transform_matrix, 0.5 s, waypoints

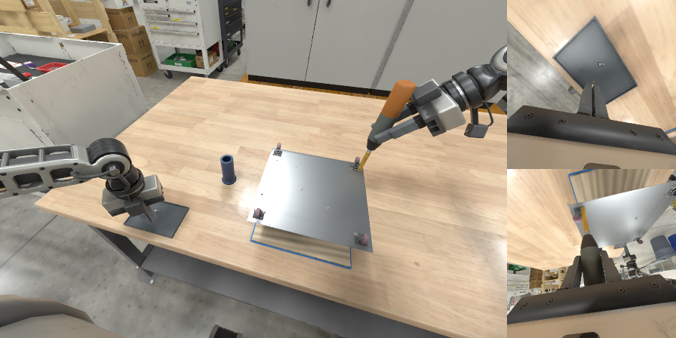R 557 -147 240, -3 69 -72, -100 -4 0, 34. L 316 355 40, 0 0 -100, 63 -78 0, 2. Base. Head 16 46. Camera 117 22 511, 67 19 -72, 27 -96 0
right matrix: 0.029 -0.999 -0.026 0.557 -0.724 -0.039 0.688 -0.147 -0.689 -0.002 -0.725 0.240; gripper: 0.034
left matrix: 0.780 0.626 0.004 0.316 0.626 -0.780 0.000 0.355 0.003 0.002 -1.000 0.040; gripper: 0.002
base: 0.000 0.000 0.000
head: 0.273 0.801

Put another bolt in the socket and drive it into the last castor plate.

right matrix: 0.026 -0.999 -0.027 0.557 -0.731 -0.037 0.682 -0.148 -0.682 0.002 -0.731 0.235; gripper: 0.000
left matrix: 0.780 0.626 0.002 0.316 0.626 -0.780 -0.001 0.355 0.002 0.002 -1.000 0.043; gripper: 0.003
head: 0.275 0.801
